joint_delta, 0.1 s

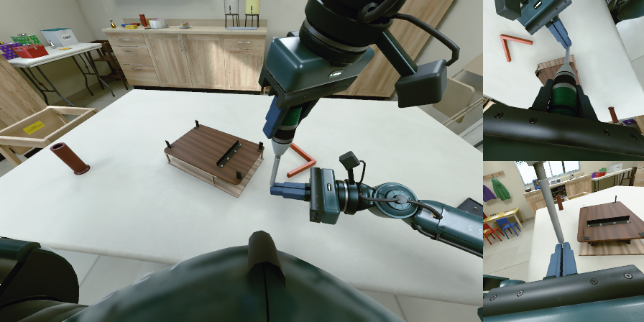R joints 43 67 -65 134 -58 19 -59, 336 -48 132, 18 96 -21, 98 -18 0, 2. L joints 136 3 -95 97 -60 95 -56, 343 -33 297, 27 19 -94, -58 82 0, 37. Torso joints 271. Base. Head 6 45. Camera 110 8 441, 70 7 -71, 10 -99 0

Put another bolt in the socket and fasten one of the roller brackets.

R501499499501499498501498 L496506507511486494475463 B500500500 E501501
